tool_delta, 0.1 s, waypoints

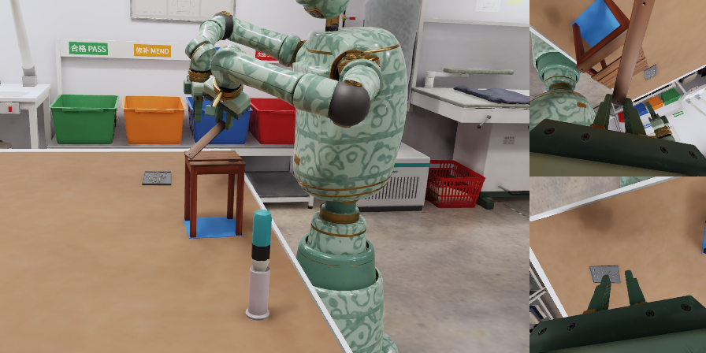R -196 339 1785, -6 98 21, 25 21 -95, 26. L -89 282 1433, -8 75 66, -81 -43 39, 22. Base. Camera 588, 1 28 96, 100 -5 0

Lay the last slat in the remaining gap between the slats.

R500500500500501501500 L500468540549528554494 B500500500
